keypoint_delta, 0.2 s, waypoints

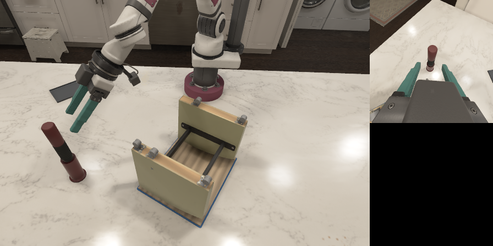R -252 388 379, -59 75 -31, -47 0 88, 56. Camera 610, 3 72 69, 100 -4 0

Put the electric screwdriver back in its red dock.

R501498501499500499500499500
